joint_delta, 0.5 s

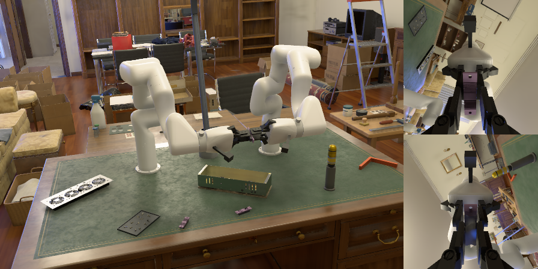R joints 9 17 3 115 98 81 -17, 551 6 312, 1 100 1, -42 1 -91, 15. L joints -19 17 25 117 88 82 -17, 551 60 314, 0 -100 -1, 42 0 91, 26. Camera 1867 -446 856, -91 20 -36, 24 97 -5

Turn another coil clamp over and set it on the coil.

R523454497541440414528485 L470490477509469541504500
